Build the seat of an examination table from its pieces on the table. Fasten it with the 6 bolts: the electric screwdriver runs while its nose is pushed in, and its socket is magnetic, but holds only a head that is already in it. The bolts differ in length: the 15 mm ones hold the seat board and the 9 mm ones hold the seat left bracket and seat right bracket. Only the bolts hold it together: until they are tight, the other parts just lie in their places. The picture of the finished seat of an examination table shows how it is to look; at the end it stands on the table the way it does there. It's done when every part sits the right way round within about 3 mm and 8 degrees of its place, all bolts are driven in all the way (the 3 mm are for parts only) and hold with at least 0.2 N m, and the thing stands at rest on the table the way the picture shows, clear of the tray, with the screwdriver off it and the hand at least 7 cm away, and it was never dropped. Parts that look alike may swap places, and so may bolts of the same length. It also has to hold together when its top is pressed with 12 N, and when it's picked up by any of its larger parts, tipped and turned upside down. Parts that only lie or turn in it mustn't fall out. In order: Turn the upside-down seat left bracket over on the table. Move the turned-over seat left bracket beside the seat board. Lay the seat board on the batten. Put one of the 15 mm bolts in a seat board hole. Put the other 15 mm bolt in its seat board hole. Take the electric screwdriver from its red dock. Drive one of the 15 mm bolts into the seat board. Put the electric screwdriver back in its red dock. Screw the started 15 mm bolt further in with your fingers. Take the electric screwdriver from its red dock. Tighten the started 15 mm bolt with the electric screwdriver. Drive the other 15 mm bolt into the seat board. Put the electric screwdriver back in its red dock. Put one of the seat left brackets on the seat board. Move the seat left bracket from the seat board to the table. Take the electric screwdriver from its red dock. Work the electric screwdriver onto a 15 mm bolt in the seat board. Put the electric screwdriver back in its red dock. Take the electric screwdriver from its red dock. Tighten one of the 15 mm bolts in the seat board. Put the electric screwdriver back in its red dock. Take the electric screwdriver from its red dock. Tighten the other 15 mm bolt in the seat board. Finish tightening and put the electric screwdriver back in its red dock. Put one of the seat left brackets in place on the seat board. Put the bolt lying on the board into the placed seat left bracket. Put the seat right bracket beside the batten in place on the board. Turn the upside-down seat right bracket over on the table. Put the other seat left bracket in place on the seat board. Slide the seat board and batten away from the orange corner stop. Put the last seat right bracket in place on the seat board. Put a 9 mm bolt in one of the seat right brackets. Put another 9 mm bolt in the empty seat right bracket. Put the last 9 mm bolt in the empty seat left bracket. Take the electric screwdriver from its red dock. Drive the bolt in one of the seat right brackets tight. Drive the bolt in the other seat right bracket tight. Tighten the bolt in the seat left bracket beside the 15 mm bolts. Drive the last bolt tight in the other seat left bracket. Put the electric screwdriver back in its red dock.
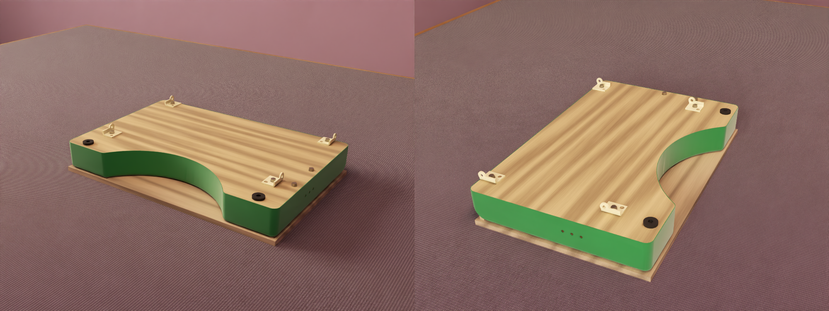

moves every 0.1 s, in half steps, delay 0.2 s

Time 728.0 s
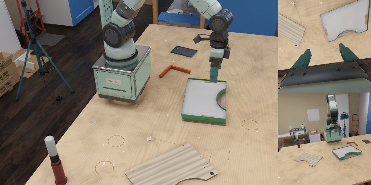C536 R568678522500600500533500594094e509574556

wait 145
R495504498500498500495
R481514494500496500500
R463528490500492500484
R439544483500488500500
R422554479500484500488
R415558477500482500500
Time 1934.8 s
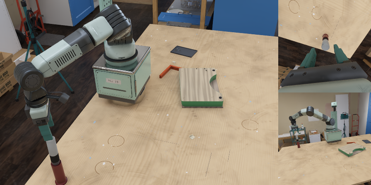C536 R412684449505600501518500402060e470608499

hold
hold
hold
hold
hold
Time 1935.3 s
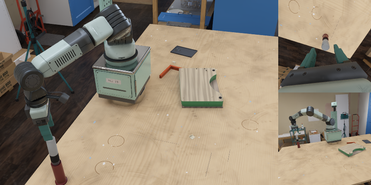C536 R412684449505600501518500402060e470608499

hold
hold
R500500500501500502492
R494486496498506505500
R486470490497512510500
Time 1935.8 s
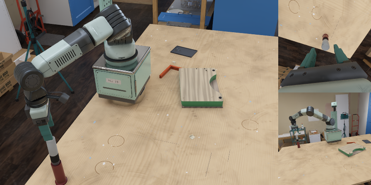C536 R412684449505600502518501402056e470608499

R487480492499510509500
R492508494499506504500
R499520498
R500510500
hold
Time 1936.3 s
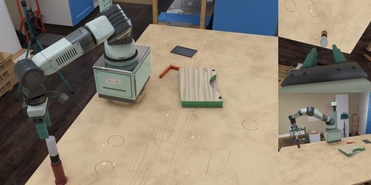C536 R410682447500600500511500401052e471608499

hold
hold
hold
hold
hold
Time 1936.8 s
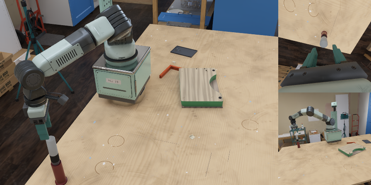C536 R410682447500600500511500401052e471608499

hold
hold
hold
hold
hold
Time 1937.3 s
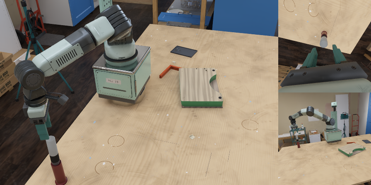C536 R410682447500600500511500401052e471608499

hold
hold
hold
hold
hold
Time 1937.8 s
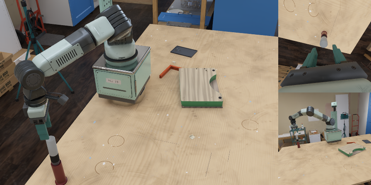C536 R410682447500600500511500401052e471608499

hold
hold
hold
hold
hold
